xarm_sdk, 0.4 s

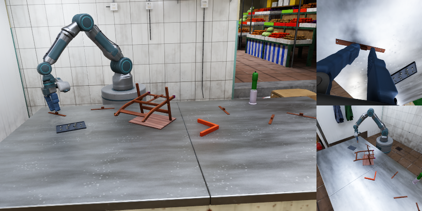R 429 -367 37, 10 18 -98, 51 83 20, 26. Base. Camera 1906 202 534, -95 3 -32, 4 100 -3
arm.set_servo_cartesian([429.2, -367.1, 37.0, 168.2, -0.2, 148.4])
arm.set_gripper_position(241)
base.move(0.0, 0.0, 0.0)

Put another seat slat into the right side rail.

arm.set_servo_cartesian([428.9, -368.4, 16.9, 168.3, -0.1, 148.4])
